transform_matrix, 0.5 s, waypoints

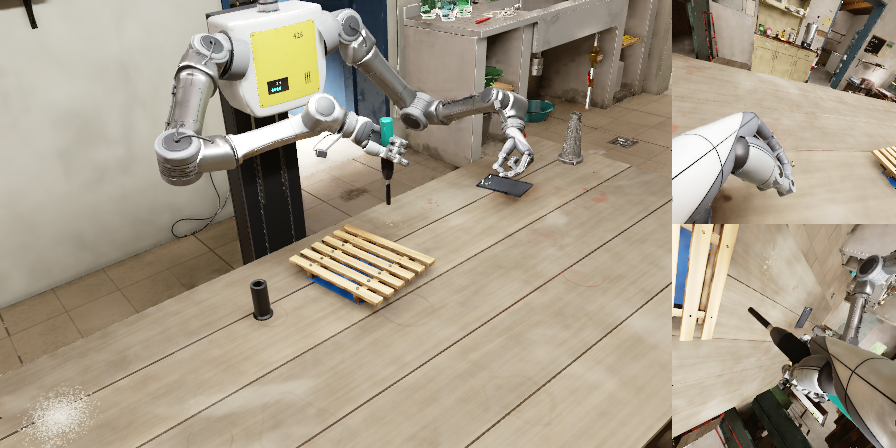R 639 -17 284, 93 27 -26, -37 79 -49, 0, tips 25 83 120, 25 78 91, 6 49 78, -12 46 76. L 638 356 114, -3 -75 -66, -99 -9 14, 0, tips 19 -44 122, 20 -57 123, 7 -49 67, -11 -46 61. Base. Camera 1603 -912 876, -71 50 -50, 61 79 -7
right matrix: -0.076 -0.365 0.928 0.639 -0.549 0.792 0.267 -0.017 -0.832 -0.489 -0.261 0.284; gripper: 0.000; thumb: 0.025 0.083 0.120; index: 0.025 0.078 0.091; middle: 0.006 0.049 0.078; ring: -0.012 0.046 0.076
left matrix: 0.168 -0.985 -0.027 0.638 -0.654 -0.091 -0.751 0.356 0.737 0.144 -0.660 0.114; gripper: 0.000; thumb: 0.019 -0.044 0.122; index: 0.020 -0.057 0.123; middle: 0.007 -0.049 0.067; ring: -0.011 -0.046 0.061
base: 0.000 0.000 0.000

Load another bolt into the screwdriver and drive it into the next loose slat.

right matrix: -0.136 -0.288 0.948 0.671 -0.539 0.824 0.173 0.032 -0.831 -0.488 -0.268 0.319; thumb: 0.028 0.096 0.109; index: 0.025 0.075 0.088; middle: 0.006 0.049 0.074; ring: -0.012 0.047 0.073
left matrix: 0.123 -0.990 -0.071 0.657 -0.371 0.020 -0.929 0.292 0.921 0.140 -0.364 0.135; thumb: 0.019 -0.053 0.117; index: 0.021 -0.050 0.119
